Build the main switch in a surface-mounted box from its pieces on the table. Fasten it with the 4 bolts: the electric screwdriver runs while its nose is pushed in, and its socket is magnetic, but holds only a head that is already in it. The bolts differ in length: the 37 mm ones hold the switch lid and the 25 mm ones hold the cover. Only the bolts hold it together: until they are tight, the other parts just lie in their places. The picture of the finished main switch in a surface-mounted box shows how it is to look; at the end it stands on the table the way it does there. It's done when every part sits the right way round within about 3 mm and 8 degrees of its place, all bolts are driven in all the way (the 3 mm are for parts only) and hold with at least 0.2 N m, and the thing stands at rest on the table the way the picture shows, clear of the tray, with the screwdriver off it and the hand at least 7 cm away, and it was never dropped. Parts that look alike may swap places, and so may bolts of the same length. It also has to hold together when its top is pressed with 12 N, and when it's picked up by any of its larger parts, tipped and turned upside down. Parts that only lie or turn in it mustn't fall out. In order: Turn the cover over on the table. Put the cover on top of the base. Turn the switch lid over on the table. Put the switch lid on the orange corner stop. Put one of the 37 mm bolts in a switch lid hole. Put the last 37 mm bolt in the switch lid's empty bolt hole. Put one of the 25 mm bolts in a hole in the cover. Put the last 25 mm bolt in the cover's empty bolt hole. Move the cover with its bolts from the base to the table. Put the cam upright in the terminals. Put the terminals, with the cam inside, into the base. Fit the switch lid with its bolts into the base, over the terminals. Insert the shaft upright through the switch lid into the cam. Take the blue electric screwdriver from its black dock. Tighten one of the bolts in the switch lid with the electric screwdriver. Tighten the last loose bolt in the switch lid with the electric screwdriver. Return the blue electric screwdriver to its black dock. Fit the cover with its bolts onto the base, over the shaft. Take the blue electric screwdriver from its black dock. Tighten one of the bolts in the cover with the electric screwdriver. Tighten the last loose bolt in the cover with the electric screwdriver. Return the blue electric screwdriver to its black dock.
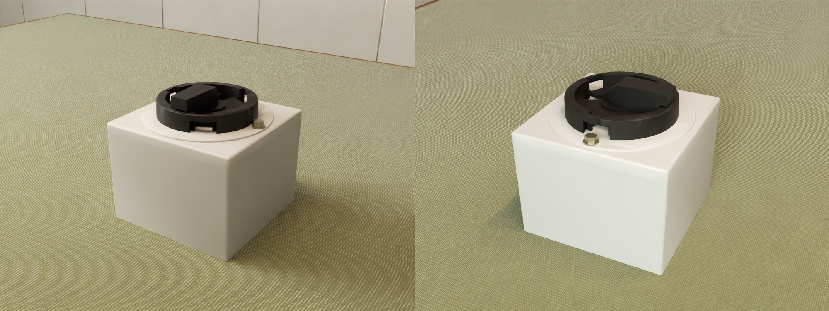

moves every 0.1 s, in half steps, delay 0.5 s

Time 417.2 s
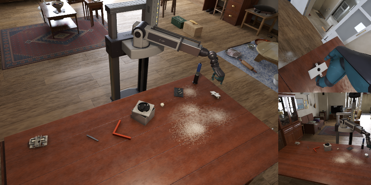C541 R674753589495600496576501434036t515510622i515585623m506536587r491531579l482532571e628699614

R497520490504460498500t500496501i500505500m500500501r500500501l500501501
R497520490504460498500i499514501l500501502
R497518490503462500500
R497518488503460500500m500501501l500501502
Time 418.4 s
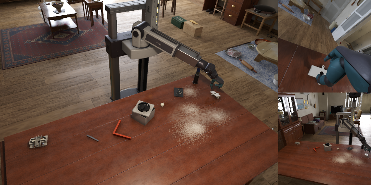C541 R672766584500600498599500514029t515514622i515581623m506536586r491531579l482532570e625710589

hold
hold
hold
hold
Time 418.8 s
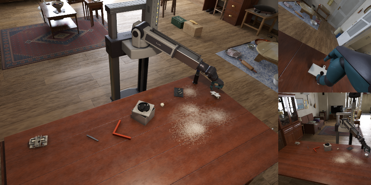C541 R672767584500600500597500524029t515514622i515581623m506536587r491531578l482532570e625711586

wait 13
R498508499
R500520497500502500500
R498532496
R496540495502502501500
R496538495
R498528496500502500500
R498518499
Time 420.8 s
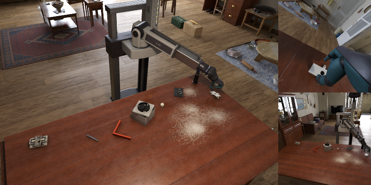C541 R672769584500600500597500523029t515514622i515581623m506536586r491531578l482532570e625713586

R498512499
R500508497
hold
hold
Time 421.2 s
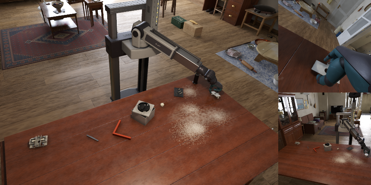C541 R672777583500600500598500522029t515514622i515581623m506536586r491531578l482532570e625719586

hold
hold
Rt499500500
Rt500503500
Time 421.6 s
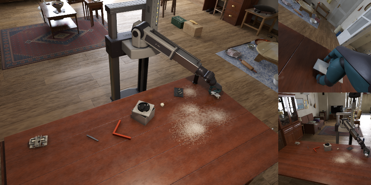C541 R672779583500600500598500522029t515514622i515581623m506536586r491531578l482532570e625721586

Rt500504500i500497500
Ri500493500
Ri500492500
hold
Ri499500500
Rt500497500i500499500
Rt500501499i500496499m500499499r500499498l501500499
Rt500502499m500499497r500499496l501500498
Rm500499496l501500497
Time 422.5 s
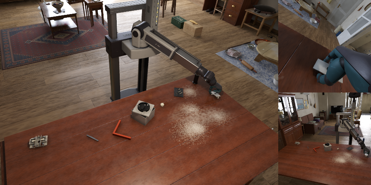C541 R672779583500600500598500522022t516517622i515573623m506536587r491531578l482532570e625721586

Ri500495500m500499496r500499496
hold
Ri500495500l501500499
Rr500500498
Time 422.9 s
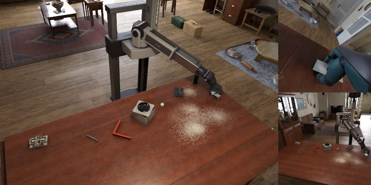C541 R672779583500600500598500522020t516518622i515570623m507536585r491531576l482532569e625721586

Rt500502500
Rt500502500i501498500r500500499l500500501
Rt499501500i500499500m500500501
Rt500501500r500500501l500500502
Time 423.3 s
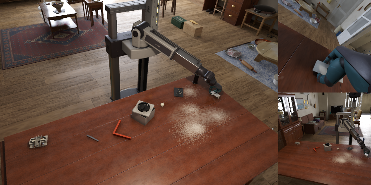C541 R672779583500600500598500522020t515517622i515569623m507535582r492530574l482532567e625721586

Rm500500502
R497498498500506500500r500500501l500500502
R492500494500516500500m500501502r500500501
R489500492500526500500l500501502
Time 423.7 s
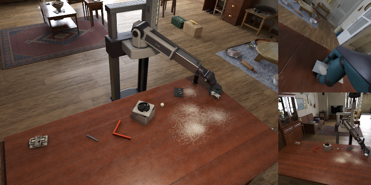C541 R672779583500600500598500522020t515516622i515568623m507535582r492530574l482532566e625721586

R487500488500532500500t500501500
R487500488500534500500
R487500488500536500500m500500501
R485500487500536500500
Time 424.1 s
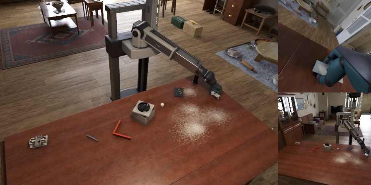C541 R671779583500600500599500517021t515516622i515568623m507535584r492530575l482531568e624721587

R485500487498534499500
R488498489498528499500
R493498493499520502500r500501500
R496500495499510502500
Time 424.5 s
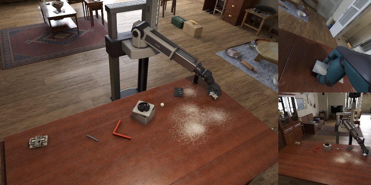C541 R669779580500600500600500492021t515516622i515568623m507536585r492530576l482532569e620721591

R498500496500504500500
hold
hold
hold
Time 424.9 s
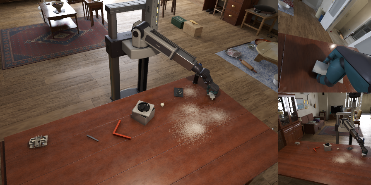C541 R666779578500600500596500472021t515516622i515568623m507536585r492531576l482532569e618720594

hold
Rt500501500i500499500
Rt500499500i500501500
hold
Rt500499500i500501500
Rt500498500i500502500
Rt500497500i500503500
Rt500494500i500507500
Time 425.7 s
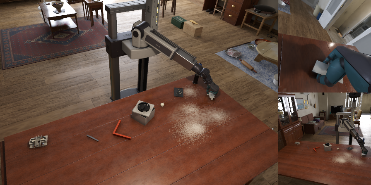C541 R666779578500600500595500470021t515515622i515568623m507536585r492531577l482532569e618720595

Ri500511500m500500501r500500501l500500501
Rt500498500m500501501
Rt500501500
Rt500503500l501500501
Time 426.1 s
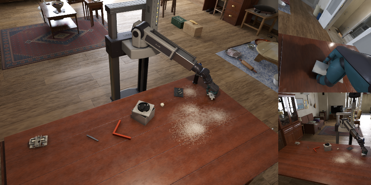C541 R666779578500600500595500470024t515514622i515570623m507536585r492531577l482532569e618720595

Rt500503500
Rt500503500
Rt500503500
Rt500502500
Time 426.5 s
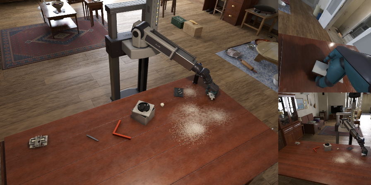C541 R666779578500600500595500470034t515510622i515581623m507536586r492531578l482532570e618720595

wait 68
R498498499
R498490499
R498478499
R498460499
R500446497i500503500
R495446486510502500500t500502500i500499500
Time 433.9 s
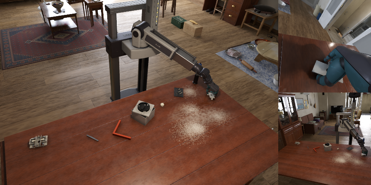C541 R666779578500600500595500470030t515514622i515581623m507537587r492531578l482532570e618720595

R489456477523504499500t500504500
R488472469532506496500
R487488466534504495500i500498500
R487496466535502493500i500498500
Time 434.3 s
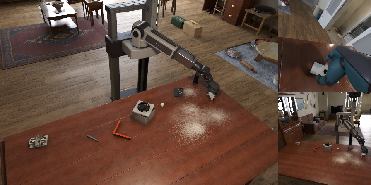C541 R666770578500600500595500470030t515514622i515582623m507537587r492531578l482532570e618714595

R489500465536502491500t500502500i500497500
R490500463537502490500t500505500i500494500
R490500463535500489500t500507500i500492500
R489502460534498487500t500508498i500492499m500499499r499500499
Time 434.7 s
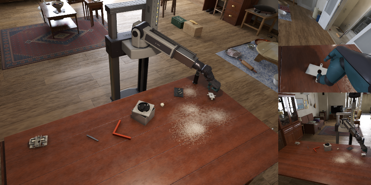C541 R664765573502598519594504468026t515517622i515580623m507537587r492531578l482532570e615709583

R489506457533498485500t501520495i502481497m500498496r500499496l501500497
R488510455533500485500t503526491i504474493l501499496
R487512453532500483500t502520494i503481495m500498496r500499496l502499496
R488514459525500486500t499487504i498513502m500501503r500500502l500501502
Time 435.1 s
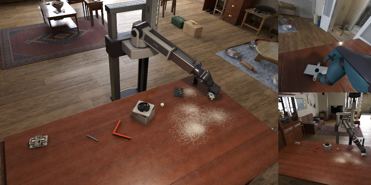C541 R662764567509590544595506468019t515522622i515574623m507537587r492531578l482532570e612713567

R491514469520500490500r499501503l500501502
R495508484512500494500l499501504
R496504495
hold
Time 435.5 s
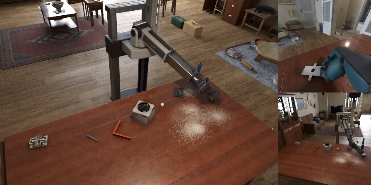C541 R660766558519574565595502470000t517542617i518553619m507534582r492531574l483531566e608722550

R498500499
hold
hold
hold
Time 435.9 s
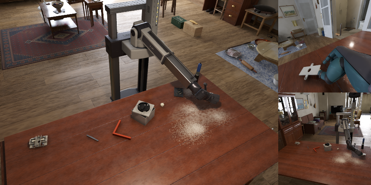C541 R659767555521568570596501471012t515526622i515570623m507536586r491532578l481532570e606728544

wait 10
R498502499500498500500
R503510500500494500500
R504522501498490499500
R506530505498486499500
R507532507498484499500
R506526509
R502518511500496500500
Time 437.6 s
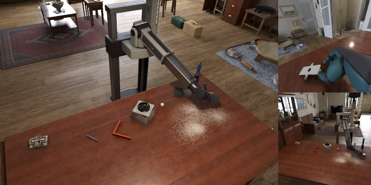C541 R659768555520568570596501471013t515525622i515570623m507536586r491532578l481532570e607729543

R501514513
R502514511
R501510508
R500506507
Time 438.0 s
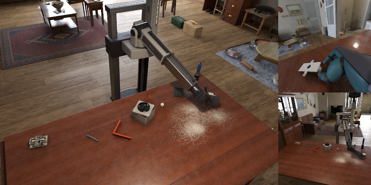C541 R661774557514569571598500481013t515525622i515570623m507536587r491532578l481532570e610734542

hold
hold
hold
hold
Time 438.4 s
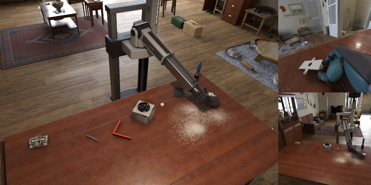C541 R661778560513569571598500482013t515525622i515570623m507536587r491532578l481532570e611737544

hold
Rt500502500i500502500
Rt500506500i500498500
Ri500495500
Rt500505500i501492500
Rt500504500i501492499
Rt500504500i500497500
Rt500504500i500498500
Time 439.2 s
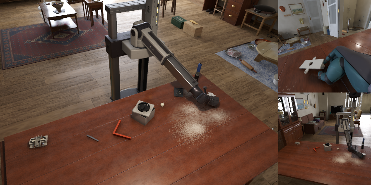C541 R661778560513569571598500481013t515526622i515571623m507536587r491532578l481532570e611737545

Ri500501500
Ri500498500
Rt500503499i500497499m500500499r500499499l501500500
Rm500499497r500499497l501500498
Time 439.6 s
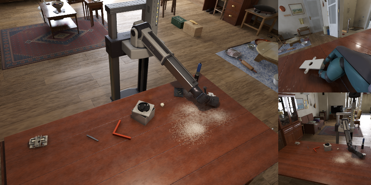C541 R661778560513569571598500481002t515532622i516562622m507536586r491532578l481532570e611737545

Rm500499496r501499496
Ri500498500l501500497
Rm500499498r500499497
Ri500497500
Rm500499499
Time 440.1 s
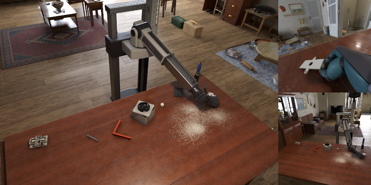C541 R661778560513569571598500481000t515536622i516561622m507536586r491531577l482532569e611737545

Rm500500499r500500498
hold
Rr500500499l501500501
Rt500504499i500497499
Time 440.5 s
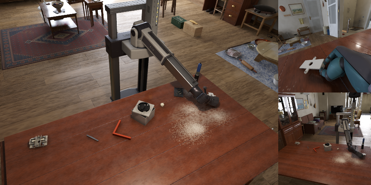C541 R661778560513569571598500481000t515535622i516560622m507534581r492530573l482532566e611737544

Rr500500499l501500500
Rm500500499r500500498
Rl501500499
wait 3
Rt501503499r500500498
hold
